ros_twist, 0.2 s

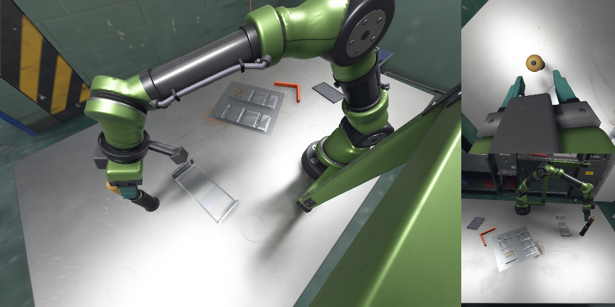R 284 536 196, 19 36 -91, 88 -47 0, 60. Camera 31 455 531, 39 -35 -85, -66 -75 0

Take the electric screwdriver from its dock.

twist: {linear: {x: 0.003, y: 0.012, z: -0.016}, angular: {x: 0.00, y: 0.00, z: 0.00}}
gripper: {position: 0.060}
